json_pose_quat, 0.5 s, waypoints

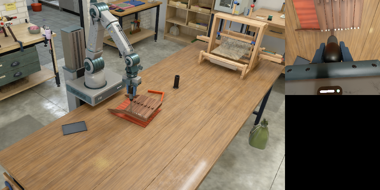R 421 -28 987, 1 -2 -100, 99 14 1, 34. Base. Camera 1274 -1060 1863, -50 67 -55, 78 62 4
{"arm": {"position": [0.421, -0.028, 0.987], "rotation": [0.011, 0.656, 0.754, -0.004], "gripper": 0.034}, "base": [0.000, 0.000, 0.000]}

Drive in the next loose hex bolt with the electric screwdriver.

{"arm": {"position": [0.422, -0.028, 0.981], "rotation": [0.018, 0.657, 0.754, -0.006], "gripper": 0.024}}
